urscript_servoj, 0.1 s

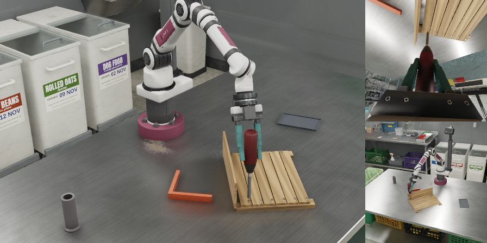R joints 14 38 82 -30 42 27, 541 -188 179, 36 -29 -89, 64 77 0, 37. Camera 1293 -1259 952, -61 65 -45, 74 67 -3
servoj([0.2524, 0.6660, 1.4238, -0.5262, 0.7313, 0.4742])
rq_move(138)

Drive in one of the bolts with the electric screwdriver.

servoj([0.2534, 0.6644, 1.4347, -0.5235, 0.7180, 0.4782])
rq_move(255)
